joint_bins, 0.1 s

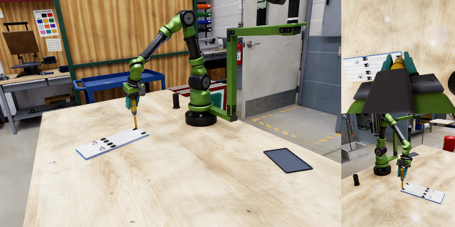R joints -18 8 -22 124 -43 51 77, 341 -102 137, 11 -40 -91, -96 -28 0, 33. Camera 621 1013 473, -38 -86 -33, -90 43 -8

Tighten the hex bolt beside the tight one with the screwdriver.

128 128 128 128 128 129 128 0
